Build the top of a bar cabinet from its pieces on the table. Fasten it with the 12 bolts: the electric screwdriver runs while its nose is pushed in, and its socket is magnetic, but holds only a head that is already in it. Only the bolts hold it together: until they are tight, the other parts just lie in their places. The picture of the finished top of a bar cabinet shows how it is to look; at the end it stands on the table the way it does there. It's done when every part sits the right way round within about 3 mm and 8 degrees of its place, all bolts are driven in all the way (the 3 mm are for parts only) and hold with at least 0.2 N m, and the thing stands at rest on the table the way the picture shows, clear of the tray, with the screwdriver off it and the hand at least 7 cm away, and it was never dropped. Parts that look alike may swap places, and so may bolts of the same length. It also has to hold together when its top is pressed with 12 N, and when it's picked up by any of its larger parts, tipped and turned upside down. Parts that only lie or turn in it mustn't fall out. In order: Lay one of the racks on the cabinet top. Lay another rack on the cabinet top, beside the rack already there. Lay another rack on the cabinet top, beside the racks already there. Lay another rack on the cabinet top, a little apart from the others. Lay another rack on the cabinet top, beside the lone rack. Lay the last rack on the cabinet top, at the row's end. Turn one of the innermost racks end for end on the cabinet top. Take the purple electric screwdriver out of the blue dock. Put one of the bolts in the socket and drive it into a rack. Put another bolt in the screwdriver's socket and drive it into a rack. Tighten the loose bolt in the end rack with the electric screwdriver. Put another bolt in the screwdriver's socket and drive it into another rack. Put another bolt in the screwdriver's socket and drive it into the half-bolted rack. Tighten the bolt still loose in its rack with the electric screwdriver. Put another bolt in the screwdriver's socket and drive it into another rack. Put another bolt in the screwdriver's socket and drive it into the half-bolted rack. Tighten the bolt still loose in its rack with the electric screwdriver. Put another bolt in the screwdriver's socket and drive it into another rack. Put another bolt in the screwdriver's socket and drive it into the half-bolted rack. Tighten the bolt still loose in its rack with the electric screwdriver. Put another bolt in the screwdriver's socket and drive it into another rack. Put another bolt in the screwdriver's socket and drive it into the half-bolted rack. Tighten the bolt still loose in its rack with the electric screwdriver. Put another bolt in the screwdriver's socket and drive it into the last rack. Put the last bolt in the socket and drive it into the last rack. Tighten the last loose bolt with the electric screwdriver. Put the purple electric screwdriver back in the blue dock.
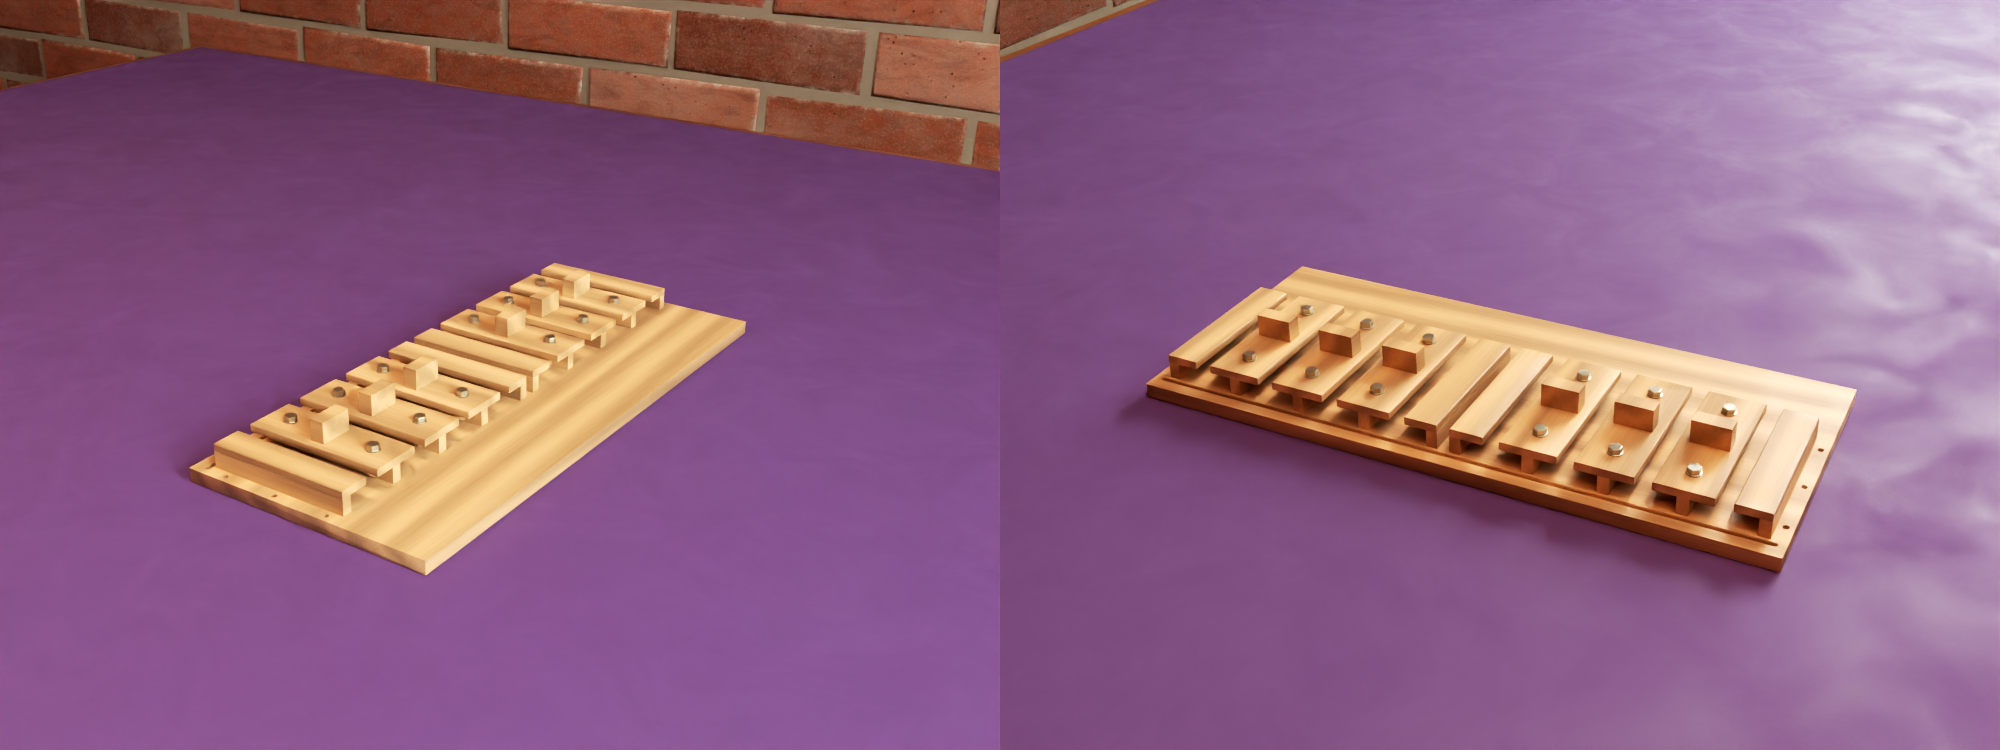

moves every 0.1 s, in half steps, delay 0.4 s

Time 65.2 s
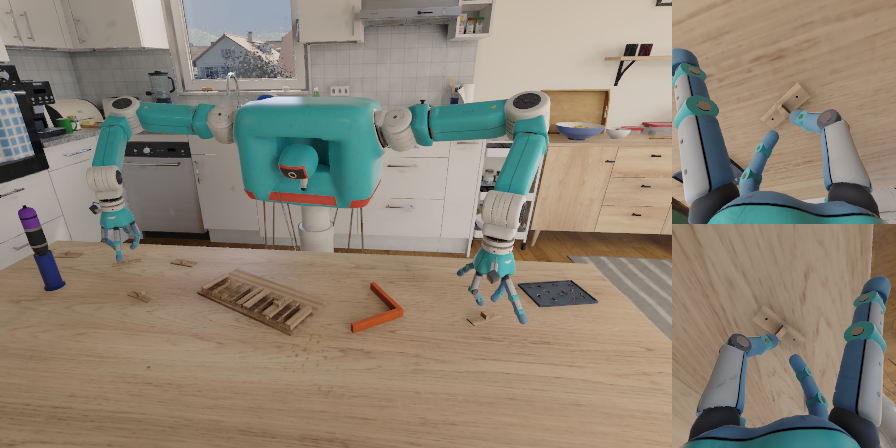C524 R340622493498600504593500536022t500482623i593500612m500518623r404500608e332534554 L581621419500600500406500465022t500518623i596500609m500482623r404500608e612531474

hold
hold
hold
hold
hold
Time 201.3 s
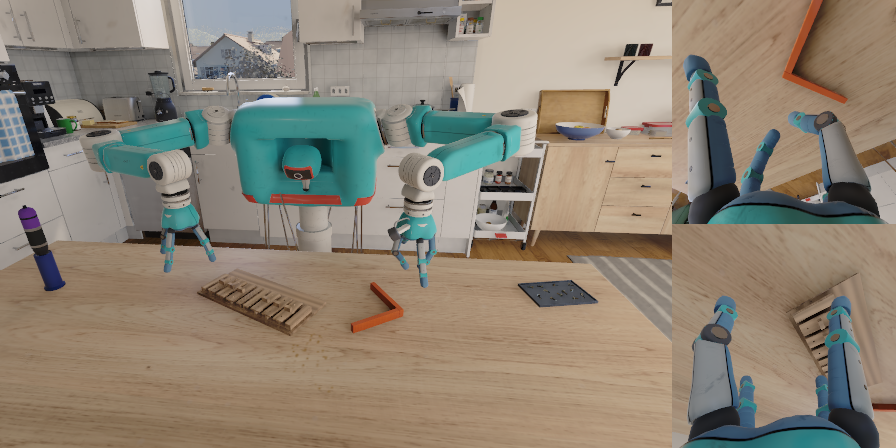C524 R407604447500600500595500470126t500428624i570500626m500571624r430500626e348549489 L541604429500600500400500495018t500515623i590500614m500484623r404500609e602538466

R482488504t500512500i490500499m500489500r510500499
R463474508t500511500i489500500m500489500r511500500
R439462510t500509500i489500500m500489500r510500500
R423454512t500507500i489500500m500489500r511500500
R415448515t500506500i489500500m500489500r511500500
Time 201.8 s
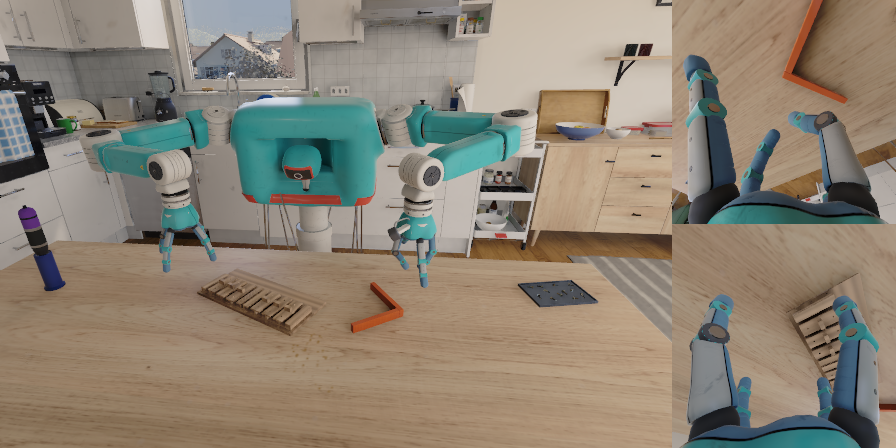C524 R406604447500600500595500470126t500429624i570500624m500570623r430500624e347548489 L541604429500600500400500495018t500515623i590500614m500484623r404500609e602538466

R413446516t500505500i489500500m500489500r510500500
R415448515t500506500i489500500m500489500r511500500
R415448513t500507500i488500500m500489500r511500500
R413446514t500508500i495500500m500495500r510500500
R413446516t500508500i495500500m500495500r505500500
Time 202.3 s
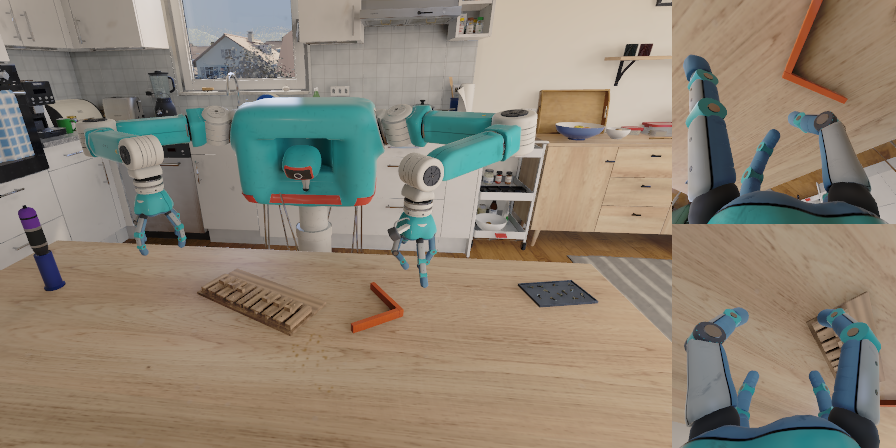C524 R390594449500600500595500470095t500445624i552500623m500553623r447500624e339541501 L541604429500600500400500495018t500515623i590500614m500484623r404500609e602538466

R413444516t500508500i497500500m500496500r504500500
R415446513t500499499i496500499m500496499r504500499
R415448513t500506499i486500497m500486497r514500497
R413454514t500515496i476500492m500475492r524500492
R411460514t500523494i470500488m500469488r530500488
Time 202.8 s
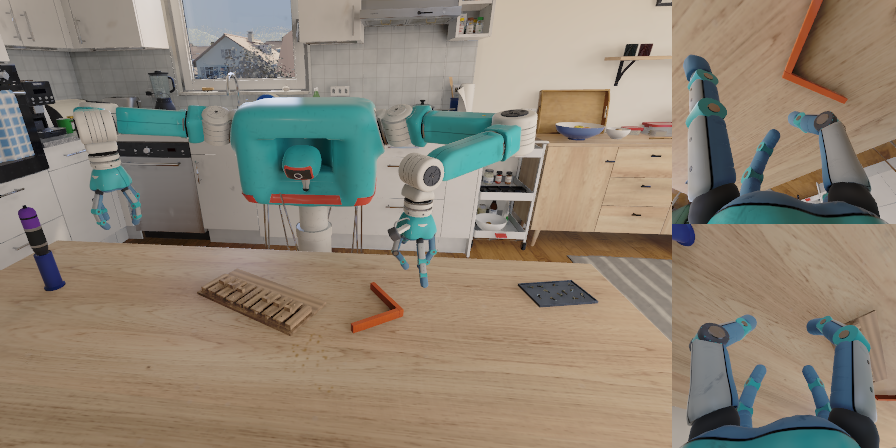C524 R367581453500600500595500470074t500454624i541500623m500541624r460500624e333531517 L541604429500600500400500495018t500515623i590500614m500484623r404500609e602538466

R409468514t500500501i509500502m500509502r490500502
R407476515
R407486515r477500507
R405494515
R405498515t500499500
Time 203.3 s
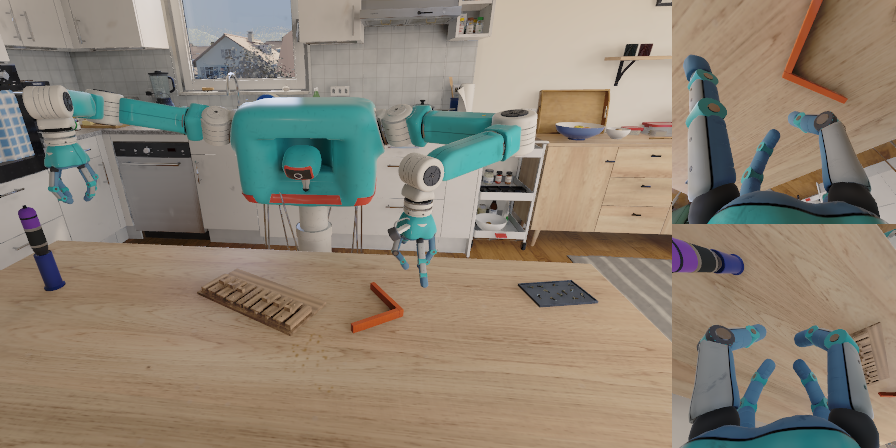C524 R343569456500600500595500470036t500470620i519500617m500519618r481500618e332525527 L541604429500600500400500495018t500515623i590500614m500484623r404500609e602538466

R409498514e501498494
R425500513
R451498508
R475498505
hold
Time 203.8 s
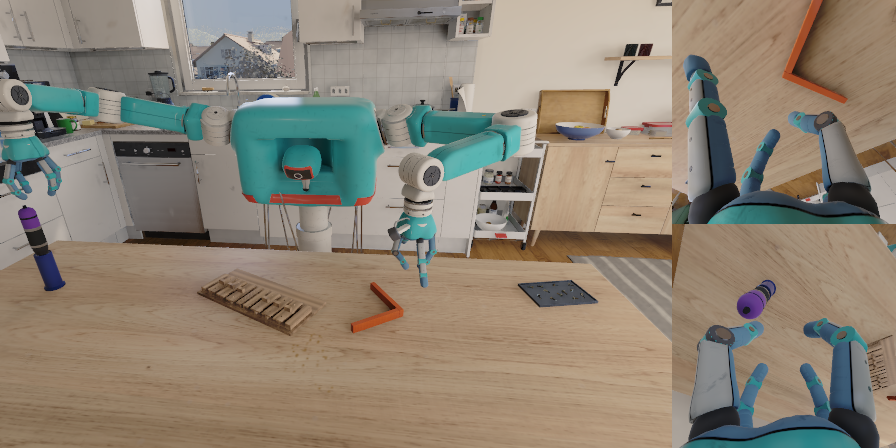C524 R318566460501600500595499470062t500462623i537500623m500537623r463500623e331524530 L541604429500600500400500495018t500515623i590500614m500484623r404500609e602538466

hold
hold
hold
hold
hold
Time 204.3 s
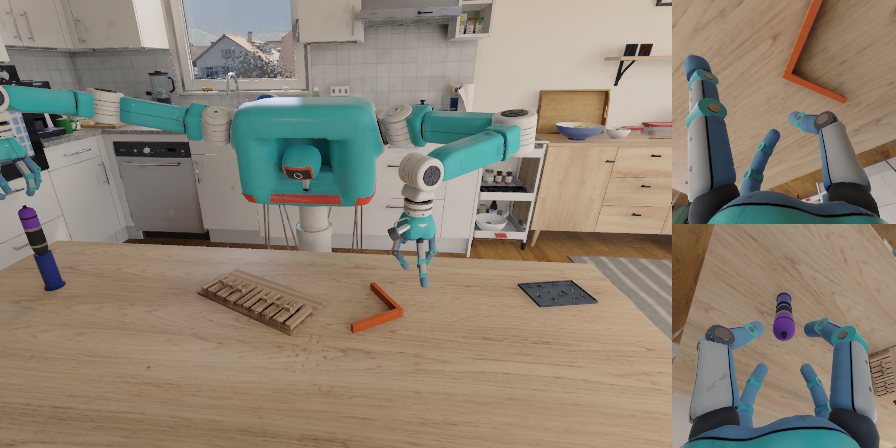C524 R306566462500600500595500470062t500462623i537500623m500538623r463500623e332525528 L541604429500600500400500495018t500515623i590500614m500484623r404500609e602538466

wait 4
R500502502
R500512502
R500528502
R500542500
R500552502
R500558502
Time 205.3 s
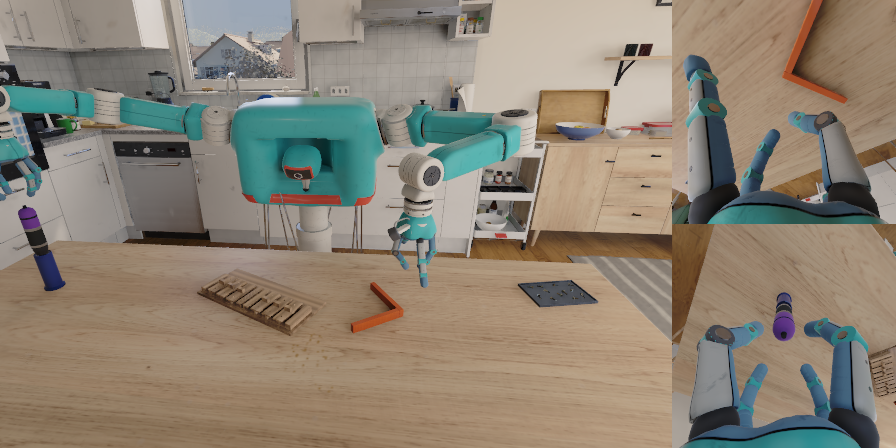C524 R306567462500600500595500470062t500462623i537500623m500538623r463500623e332525529 L541604429500600500400500495018t500515623i590500614m500484623r404500609e602538466

R500560502
R500560502
R500552502
R500542502
R500530502
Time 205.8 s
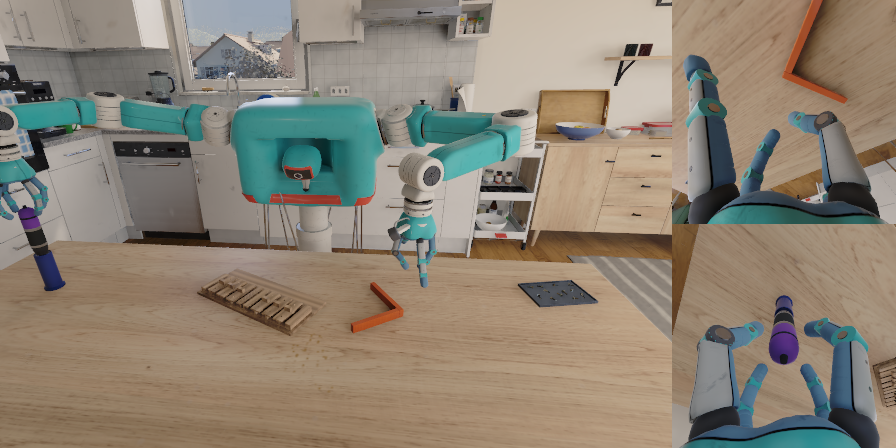C524 R306581462500600500595500470062t500462623i537500623m500538623r463500623e331527530 L541604429500600500400500495018t500515623i590500614m500484623r404500609e602538466

R500522502
R500512500
R500506500
hold
R500498502
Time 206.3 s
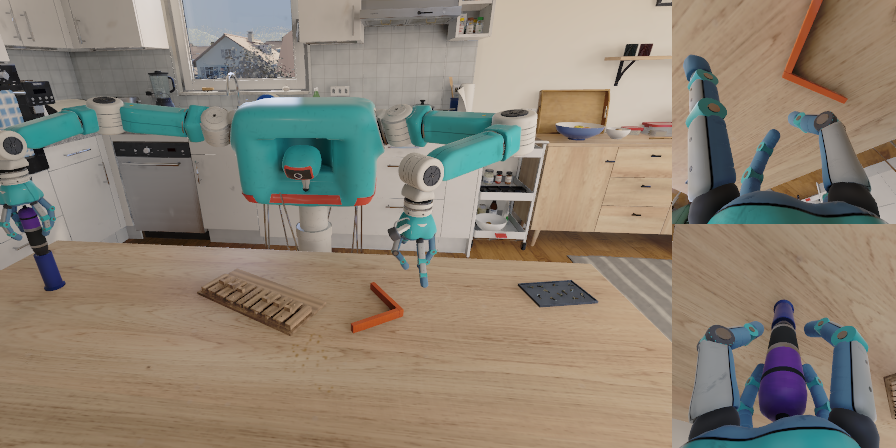C524 R306593462500600500595500470062t500462623i537500623m500538623r463500623e330531530 L541604429500600500400500495018t500515623i590500614m500484623r404500609e602538466

hold
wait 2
Rt500503500i498500500m500498500r502500500
Rt500505500i495500500m500495500r505500500
Rt500505500
Rt500505500i495500500m500495500r505500500
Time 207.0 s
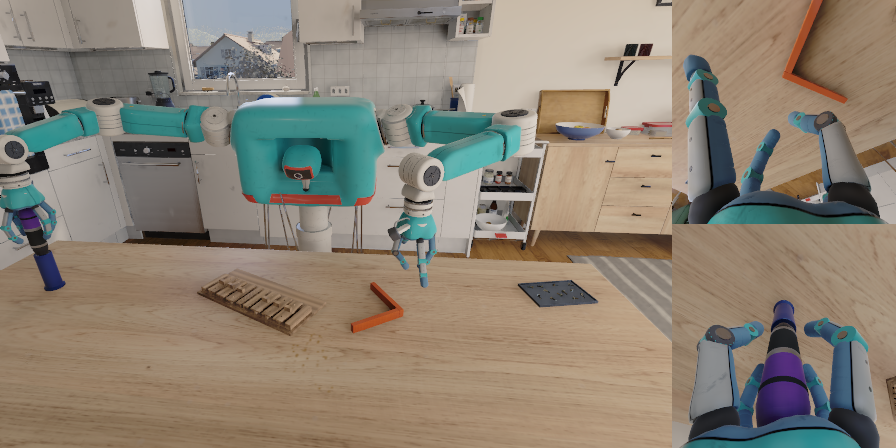C524 R306595462500600500595500470062t500462623i537500623m500538623r463500623e330532530 L541604429500600500400500495018t500515623i590500614m500484623r404500609e602538466

Rt500505500i495500500m500495500r505500500
Rt500505500i495500500m500495500r505500500
Rt500505500i496500500m500495500r505500500
Rt500505500i495500500m500495500r505500500
Rt500505500i496500500m500495500r505500500
Rt500505500i496500500m500495500r505500500
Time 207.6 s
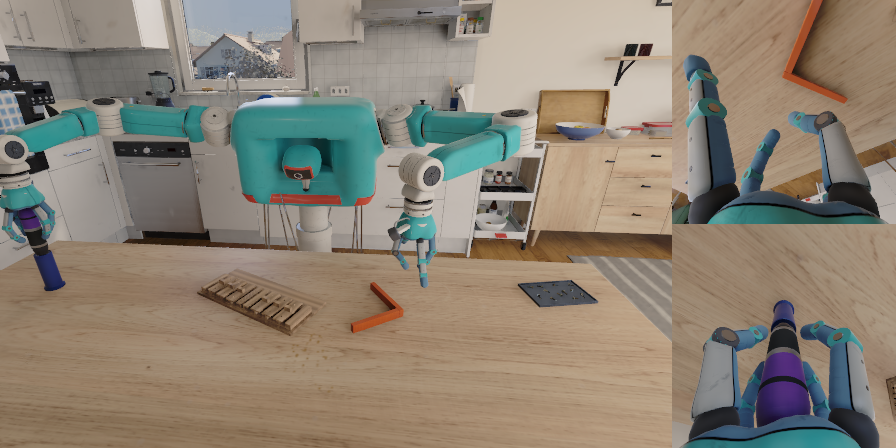C524 R306595462500600500595500470050t500469623i532500623m500532623r468500623e330532530 L541604429500600500400500495018t500515623i590500614m500484623r404500609e602538466

Rt500505500i495500500m500495500r505500500
Rt500501500m500495500r505500500
Rt500500499i495500500m500495500r499500500
Rt500502499i499500500m500499500r501500500
Rt500511496i489500496m500489495r512500495
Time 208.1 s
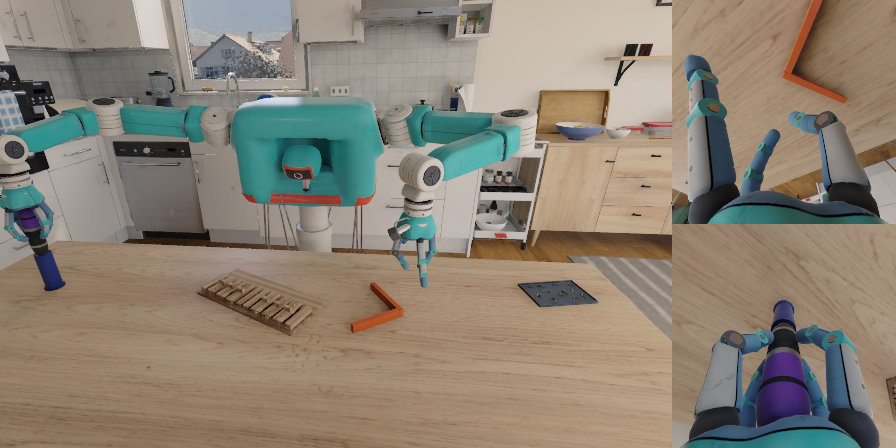C524 R306595462500600500595500470036t500476623i526500623m500525623r475500623e330532530 L541604429500600500400500495018t500515623i590500614m500484623r404500609e602538466

Rt500519491i478500488m500477487r525500487
Rt500525486i468500480m500467479r534500479
Rm500468480
Ri470500481
R500492500
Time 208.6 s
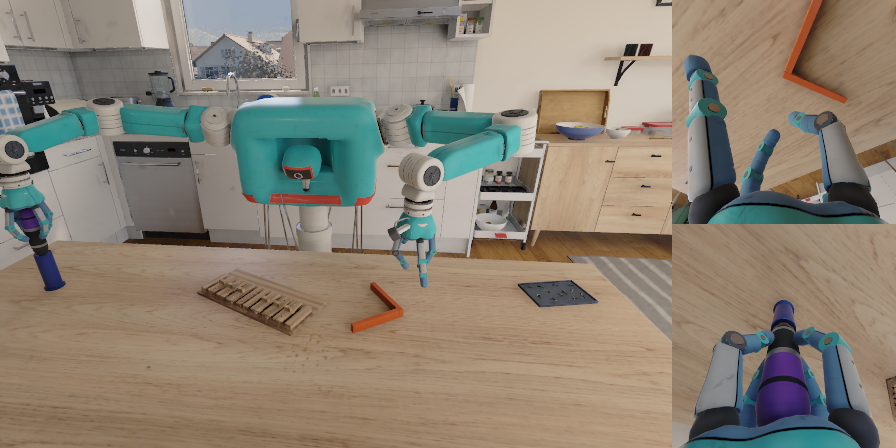C524 R306595462500600500595500470032t500477623i523500623m500523624r476500623e330532530 L541604429500600500400500495018t500515623i590500614m500484623r404500609e602538466

R500484500t500523487
R500468500
R500444500
R500426502
R500418502
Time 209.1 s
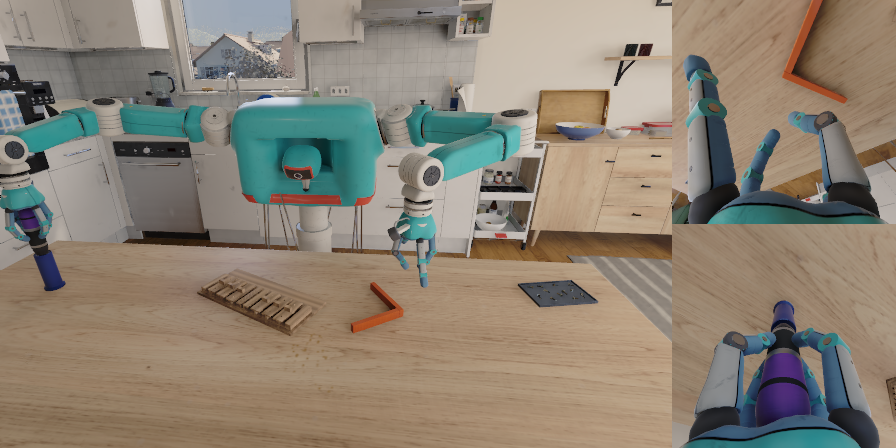C524 R306595462500600500595500470029t500479623i521500622m500521623r478500623e330532529 L541604429500600500400500495018t500515623i590500614m500484623r404500609e602538466

R502418502
R502418502
R504420501
R516430499499500496500m499469481
R532446496501500494500m499469481
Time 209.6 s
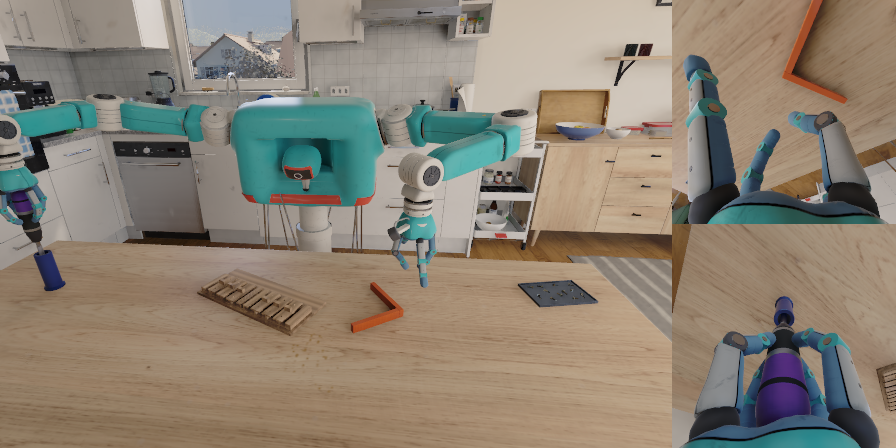C524 R306582461500600500595500470029t500479623i521500622m500521623r478500623e331528530 L541604429500600500400500495018t500515623i590500614m500484623r404500609e602538466

R551466492500500490500m499469481
R569482490497500486500m499469481e501490504
R577492488497500484500m499469481
R579494488496500482500m499469481
R579498488498500482500m499469481
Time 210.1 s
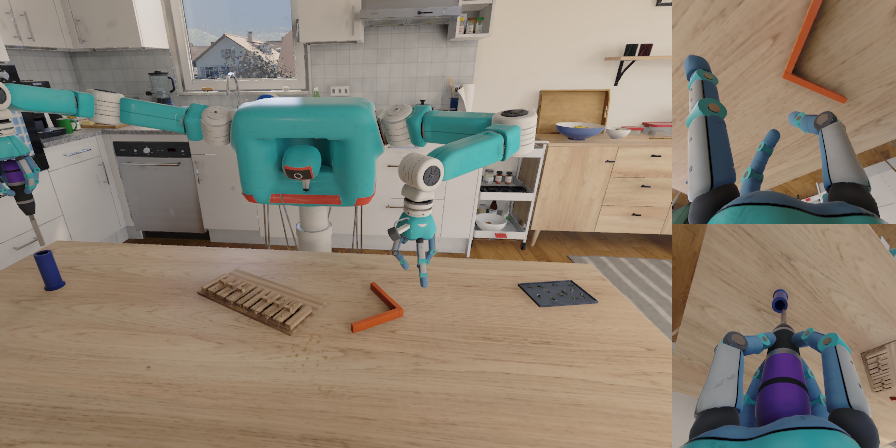C524 R309564461502600500595498470029t500479623i521500622m500521623r478500623e332525528 L541604429500600500400500495018t500515623i590500614m500484623r404500609e602538466

R577498488499500484500m499469481
R577496486497500484500m499469481
R577496486496500482500i471499482m499469481
R579496488498500482500i471499482m499469481
R579496488499500484500i471499482m498469481e502500489
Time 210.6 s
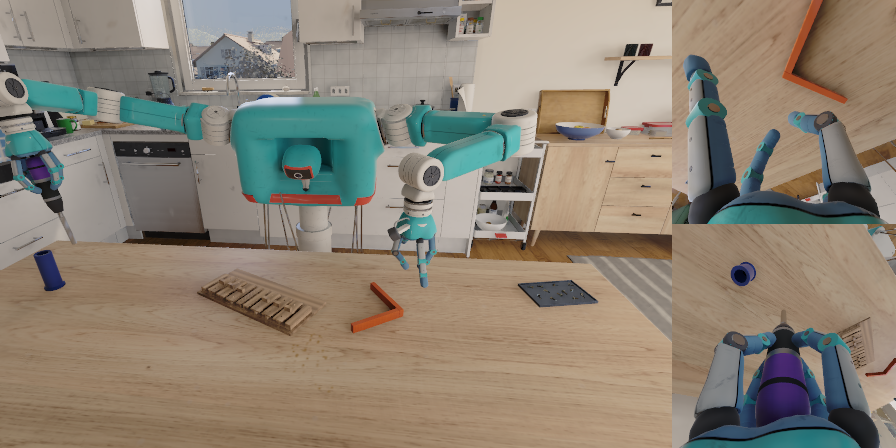C524 R329563457516599498594484470029t500479623i520500622m500521623r478500623e332524529 L541604429500600500400500495018t500515623i590500614m500484623r404500609e602538466

R581498486497500484500i471499482m498469481r532499480
R581500486496500482500i471499482m498469481r532499480
R581500486498500482500i471499482m498469481r533499480
R579500488499500484500i471499482m498469481r533499480
R581500488497500484500i471499482m498469481r533499480
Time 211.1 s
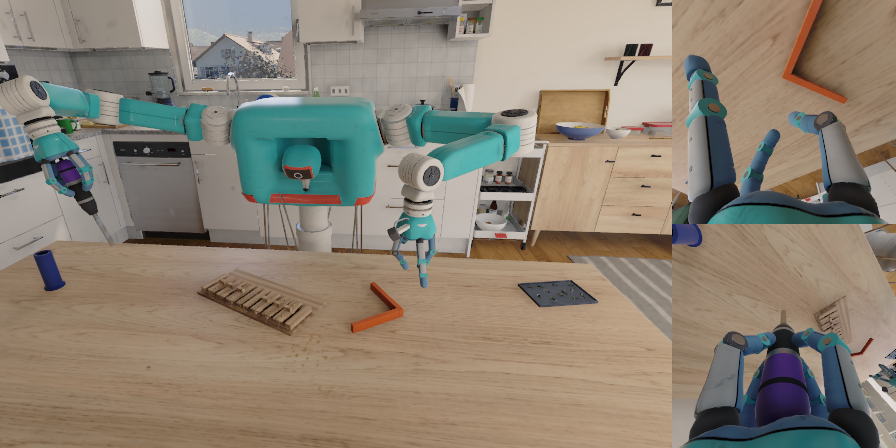C524 R351564453531595496590469470029t500479623i520500622m500521622r478500623e332525527 L541604429500600500400500495018t500515623i590500614m500484623r404500609e602538466

R581502488496500482500i471499482m498469481r533499480
R581502488496500482500i471499482m498469481r533499480
R581504488497500484500i471499482m498469481r533499480e505514473
R581506488499500484500i471499482m498469481r533499480
R581506488498500482500i471499482m498469481r533499480 L500498502
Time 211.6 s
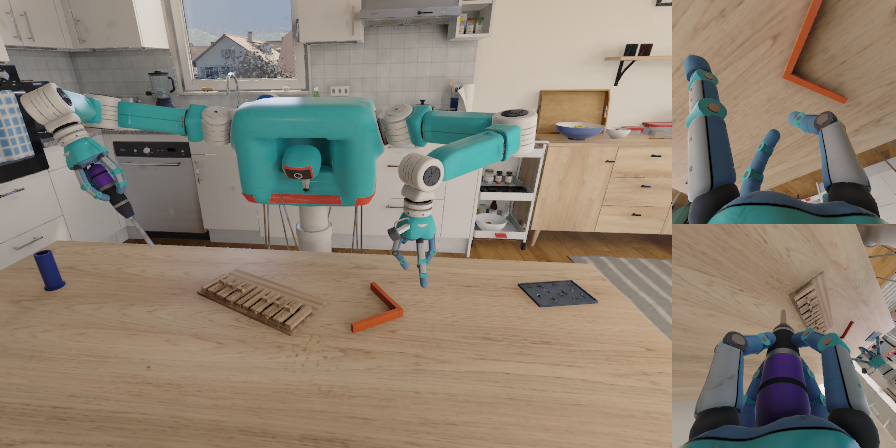C524 R373565449545589494585456471029t500479623i520500622m500521622r478500623e332528522 L541604429500600500400500495018t500515623i590500614m500484623r404500609e602538466

R581508486496500482500t500523488i471499482m498469481r533499480
R581504486497500484500i471499482m498470481r533499480e511520465
R581506488497500484500i471499482m497470481r533499480
R583506487497500484500i471499482m497470481r533499480
R579508488499500484500i471499482m497470481r533499480
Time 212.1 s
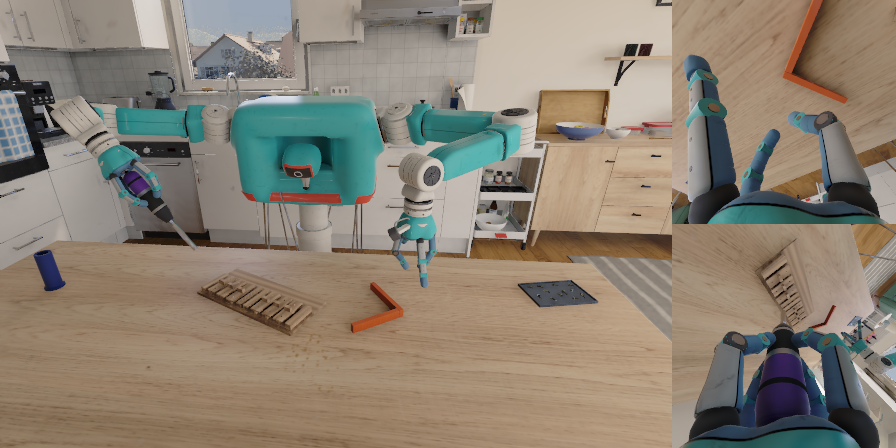C524 R395568445558581493577442472029t500479623i520500622m500521622r478500623e333534514 L541604429500600500400500495018t500515623i590500614m500484623r404500609e602538466

R571506490499500486500i471499482m497470481r533499480e517520464
R552502494498500490500i471499482m497470481r533499480
R532498498498500492500i471499482m497470481r533499480
R514492499i471499482m497470481r533499480
Ri471499482m497470481r533499480
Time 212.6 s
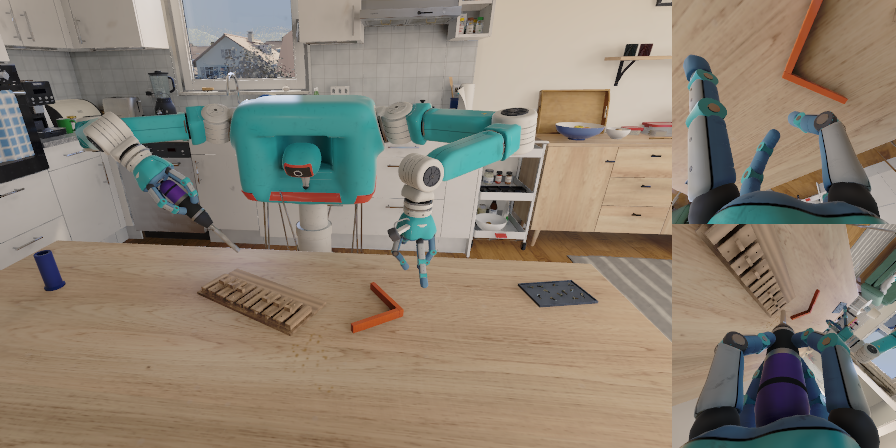C524 R418571441569571491567431473029t500478623i520500622m500521622r478500623e338541503 L541604429500600500400500495018t500515623i590500614m500484623r404500609e602537466

Ri472498482m497470481r533499479
Ri472498482m497470481r533498479
Ri472498482m497470481r533498479
Ri472498482m497470481r533498479
Ri472498482m497470481r533498479
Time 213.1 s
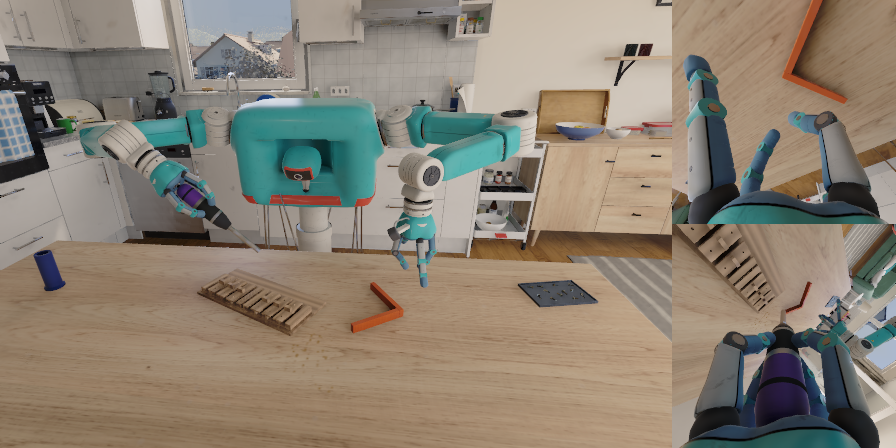C524 R426572439573567491563427474029t500478623i520500622m500521622r478500623e340543499 L541604429500600500400500495018t500515623i590500614m500484623r404500609e602538466

Ri472498482m497470481r533498479
Ri472498482m497470481r533498479
Ri472498482m496470481r533498479
Ri472498482m496470481r533498479
Ri472498482m496470481r533498479
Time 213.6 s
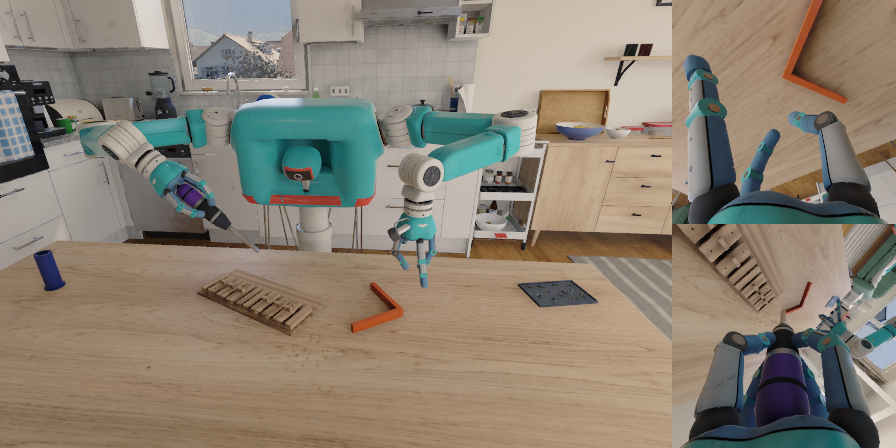C524 R426572439573567491563427474029t500478623i520500622m500521622r478500623e340543499 L541604429500600500400500495018t500515623i590500614m500484623r404500609e602539466

Ri472498483m496470481r533498479
Ri472498482m496470481r533498478
Ri472498482m496470481r533498478
Rt499523487i472498482m496470481r533498478
Rt499523487i472498482m496470481r533498478
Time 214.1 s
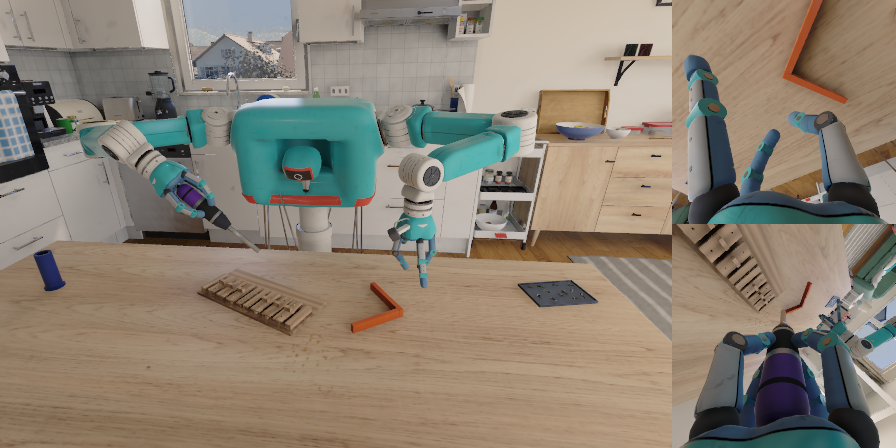C524 R426572439573567491563427474029t500478623i520500622m500521622r478500623e340543499 L541604429500600500400500495018t500515623i590500614m500484623r404500609e602539466

Ri472498483m496470481r533498479
Ri472498483m496470481r533498479
Ri472498483m496470481r533498479
Rt499523487i472498483m496470481r533498478
Rt499523487i472498483m496470481r533498478
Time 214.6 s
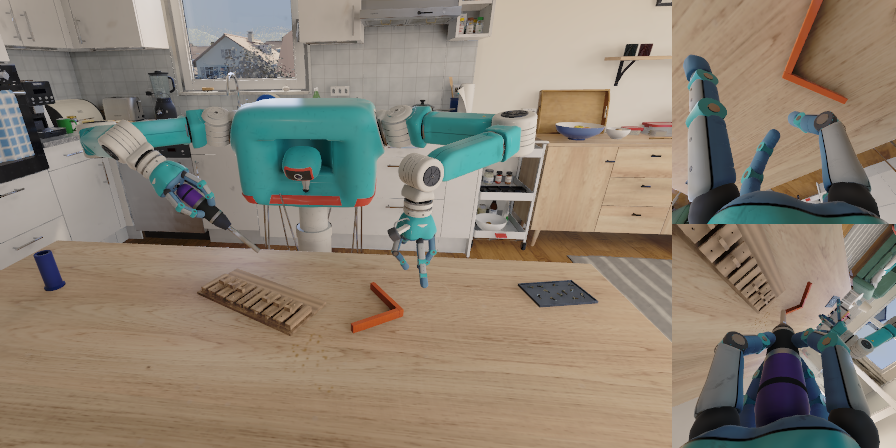C524 R426572439573567491563427474029t500478623i520500622m500521622r478500623e340543499 L541604429500600500400500495018t500515623i590500614m500484623r404500609e602539466

Rt499523487i473498483m496470481r533498478
Rt499523488i473498483m496470481r533498479
Rt499523488i473498483m496470481r533498479
Rt499523487i473498483m496470481r533498478
Rt499523487i473498483m496470481r534498478
Rt499523487i473498483m496470481r533498478
Rt499523487i473498483m496470481r533498478
Ri473498483m496470481r533498478
Rt499523487i473498483m496470481r533498478
Ri473498483m496471481r533498478
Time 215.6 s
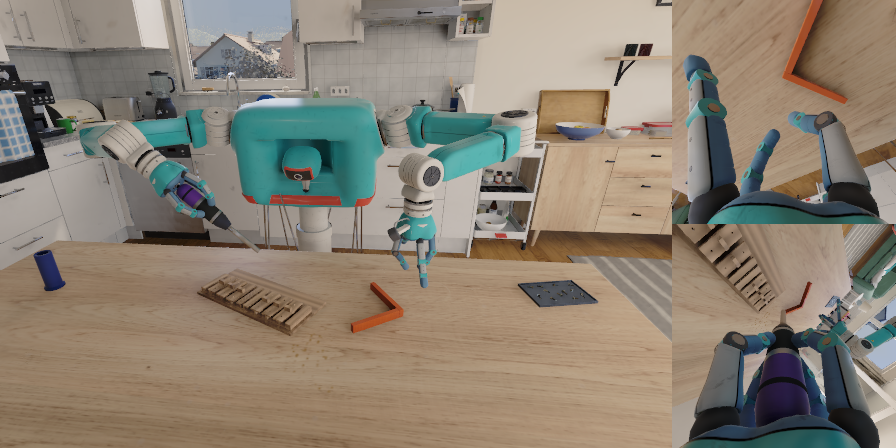C524 R426572439573567491563427474029t500478623i520500622m500521622r478500623e340543499 L541604429500600500400500495018t500515623i590500614m500484623r404500609e602539466

Ri473497483m495471481r533498478
Ri473497483m495471481r533498478
Rt499523488i473497484m495471482r533498479
Rt499523488i473497484m495471482r533498479 E508500
Rt499523488i473497484m495471482r533498479 E532500
Rt499523488i473497484m495471482r534498479 E563500
Rt499523487i473497483m495471481r534497478 E588500
Rt499523488i473497484m495471482r533497479 E594500
Rt499523488i473497484m495471482r533497479 E579500
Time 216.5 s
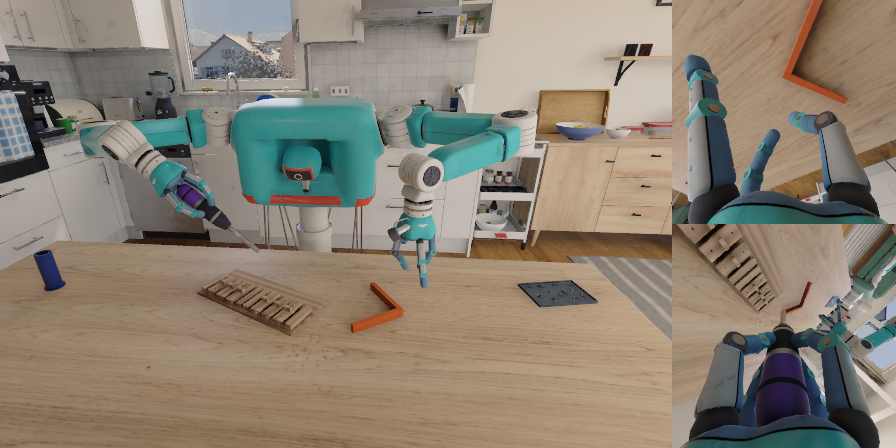C524 R426572439573567491563427474029t500478623i520500622m500521622r478500623e340543499 L541604429500600500400500495018t500515623i590500614m500484623r404500609e602539466

Rt499523488i473497484m495471482r533497479 E549500
Rt499523487i473497484m495471482r534497478
Rt499523487i474497484m495471482r534497478
Rt499523488i474497484m495471482r533497479
Rt499523488i474497484m495471482r533497479
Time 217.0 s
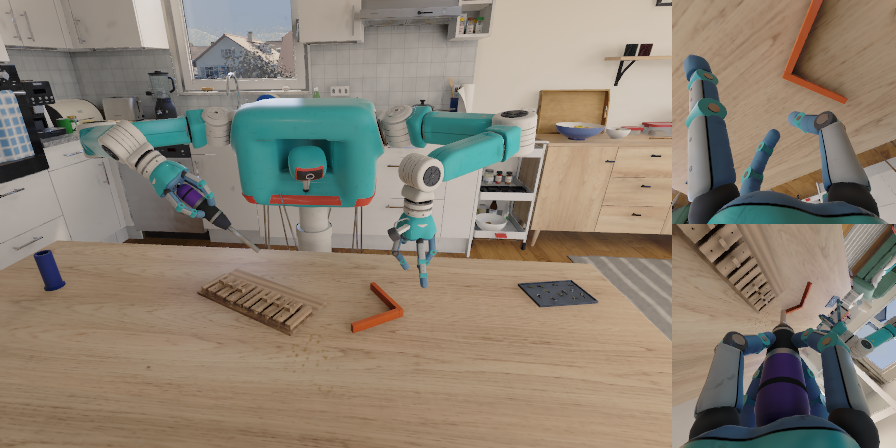C524 R426572439573567491563427474029t500478623i520500622m500521622r478500623e340543499 L541604429500600500400500495018t500515623i590500614m500484623r404500609e602539466

Rt499523487i474497484m495471482r533497478
Rt499523487i474497484m495471482r534497478
Rt499523487i474497484m495471482r534497478
Rt499523487i474497484m495471482r533497478 Lt500502501i505500496m500498501
Rt499523487i474497484m495471482r533497478 Lt500515505m500486504
Rt499523487i474497484m495471482r533497478 Lt500535506m500465505
Rt499523488i474497484m495471482r533497478 Lt500547501i503500497m500451500
Rt499523488i474497484m495471482r533497478 Lt500544495i503500498m500454496
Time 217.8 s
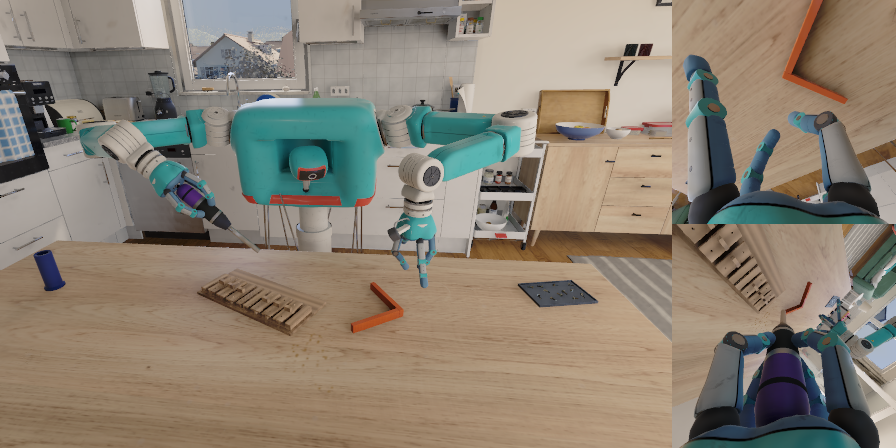C524 R426572439573567491563427474029t500478623i520500622m500521622r478500623e340543499 L541604429500600500400500495018t500515623i590500614m500484623r404500609e602539466

Rt499523488i474497484m495471482r533497478
Rt499523487i474497484m494471482r533497478
Rt499523487i474497484m494471482r534497478
Rt499523487i474497484m494472482r534497478
Rt499523487i474497484m494472482r533497478
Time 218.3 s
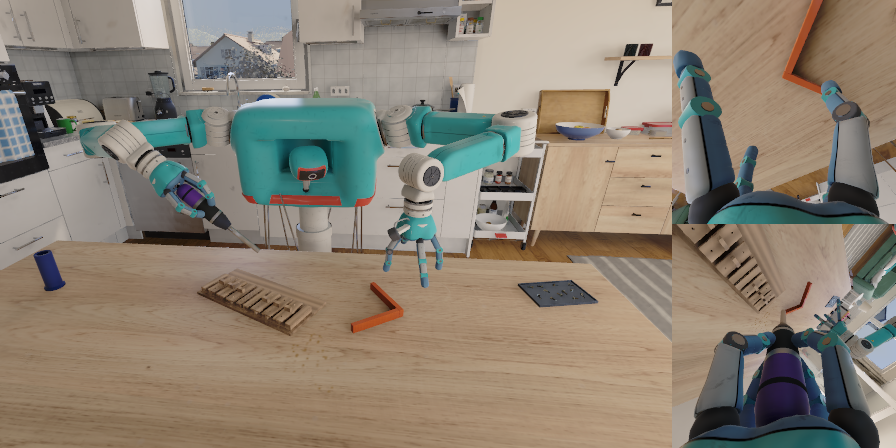C524 R426572439573567491563427474029t500478623i520500622m500521622r478500623e340543499 L541604429500600500400500495115t500565626i594500610m500437626r404500609e602539466

Rt499523488i474497485m494472483r533497479
Rt499523488i474497485m494472483r533497479 L504496501t500493501m500506500
Rt499523488i474496485m494472483r534497478 L512498503500496500500t500487501m500512500
Rt499523488i474496485m494472483r534497478 L527500506500492500500t500487500
Rt499523488i474496485m494472483r534497478 L548502508500488500500t500490499m500510499
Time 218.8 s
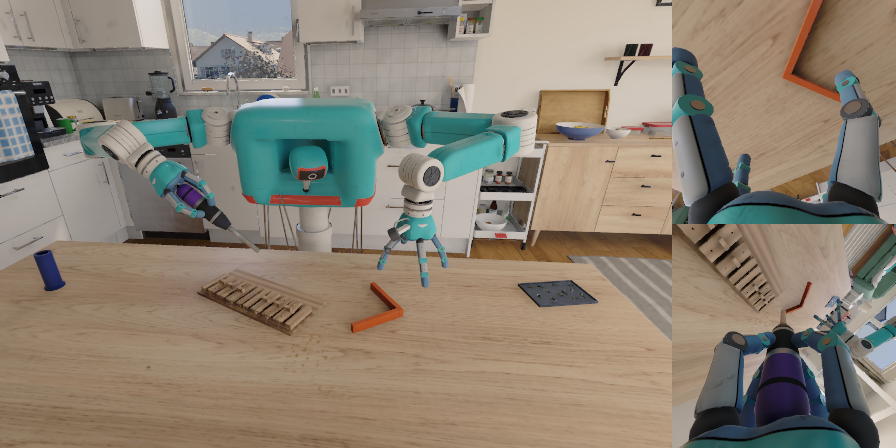C524 R426572439573567491563427474029t500478623i520500622m500521622r478500623e340543499 L541604429500600500400500495126t500573623i596500608m500427623r404500609e602539466

Rt499523487i474496484m494472482r533497478 L562502510500486500500t500494499m500510499
Rt499523487i474496484m494472482r533497478 L574504511500482500500t500495500m500511500
Rt499523487i475496484m494472482r533497478 L578506512500480500500t500495500m500512500
Rt499523488i475496485m494472483r534497478 L576506512500482500500t500495500m500512499
Rt499523488i475496485m494472483r534497478 L574506511498482499500t500493500m500512496
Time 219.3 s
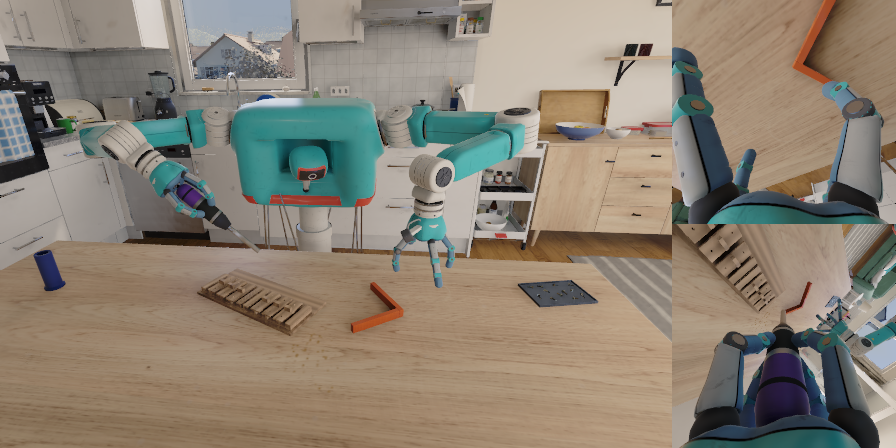C524 R426572439573567491563427474029t500478623i520500622m500521622r478500623e340543499 L548605430500600501401500489104t500558623i596500608m500441623r404500609e605538470

Rt499523488i475496485m494472483r533497478 L576506512498480499500t500492500m500512493
Rt499523488i475496485m494472483r533497479 L575506514500480500500t500492500m500514489
Rt499523488i475496485m494472483r533497478 L578508512500480500500t500492498m500512491
Rt499523488i475496485m494472483r534496478 L576508512500482500500t500492495m500511494
Rt499523487i475496485m494472483r534496478 L578508512500482500500t500490492m500510498
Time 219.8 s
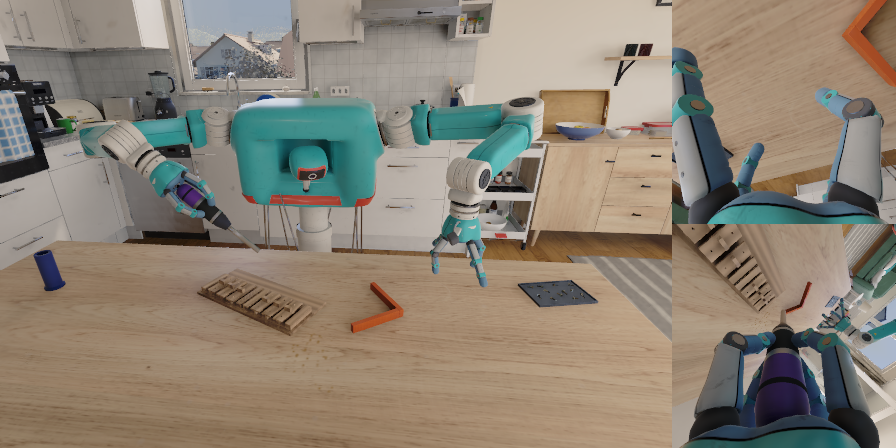C524 R426572439573567491563427474029t500478623i520500622m500521622r478500623e340543499 L568608432500600500404500472078t500550623i596500608m500458621r404500609e614533483

Rt499523487i475496485m494472483r534496478 L578506512500482500500t500488490m500513500
Rt499523487i475496485m494472483r533496478 L578506512500480500500t500488492m500512500
Rt499523488i475496485m494472483r533496478 L578506512501480498500t500491496m500505500
Rt499523488i475496485m494472483r533496478 L578506512501480498500t500494498m500506499
Rt499523488i475496485m493472483r534496478 L578506512500482500500t500495500
